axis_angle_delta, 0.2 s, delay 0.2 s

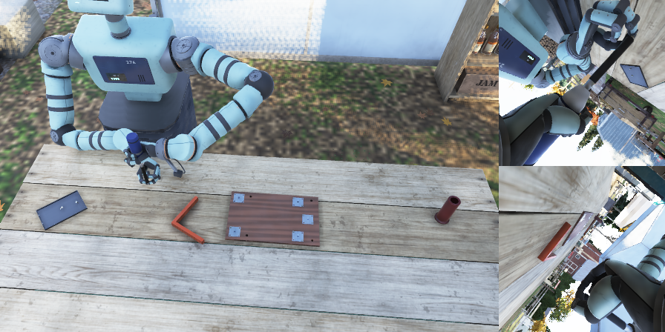R 462 128 880, 98 9 -16, -8 99 7, 0, tips 15 34 90, 16 43 91, 6 36 58. L 488 85 1027, 62 -78 -6, 78 62 11, 0, tips 30 -55 86, 16 -30 60, 4 -28 60. Base. Camera 1201 517 1905, -63 -5 -77, -7 100 0

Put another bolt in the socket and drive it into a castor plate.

right position: -0.1 -0.2 0.1; thumb: 0.0 0.1 0.0; index: 0.1 -0.2 -0.1; middle: 0.0 0.0 0.0
left position: 0.0 0.0 0.1; rotation: 0.84 0.55 0.00 0.3; thumb: -0.3 -0.7 -0.4; index: 0.1 -0.7 -1.6; middle: 0.1 -0.9 -1.2
